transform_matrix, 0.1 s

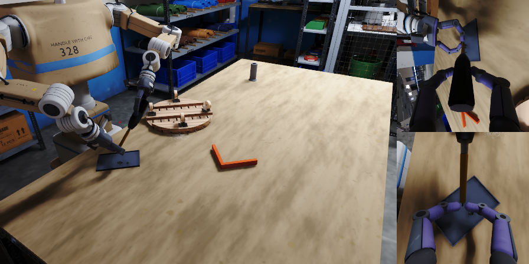R 453 -203 37, -1 58 -82, 100 1 -1, 7, tips 0 -12 130, 0 12 131. L 449 -79 129, 26 -74 -62, -36 52 -77, 26, tips 0 21 145, 0 -22 146. Base. Camera 1130 -748 606, -45 73 -51, 85 52 0
right matrix: -0.002 1.000 -0.009 0.453 0.817 0.007 0.577 -0.203 0.577 -0.007 -0.817 0.037; gripper: 0.007; thumb: 0.000 -0.012 0.130; index: 0.000 0.012 0.131
left matrix: -0.895 -0.364 0.256 0.449 -0.424 0.523 -0.739 -0.079 0.135 -0.770 -0.623 0.129; gripper: 0.026; thumb: 0.000 0.021 0.145; index: 0.000 -0.022 0.146
base: 0.000 0.000 0.000

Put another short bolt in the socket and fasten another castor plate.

right matrix: -0.002 1.000 -0.009 0.454 0.817 0.007 0.577 -0.204 0.577 -0.006 -0.817 0.040; gripper: 0.008; thumb: 0.000 -0.013 0.130
left matrix: -0.895 -0.364 0.257 0.449 -0.424 0.522 -0.740 -0.079 0.135 -0.771 -0.622 0.130; gripper: 0.011; thumb: 0.000 -0.010 0.129; index: 0.000 0.024 0.118
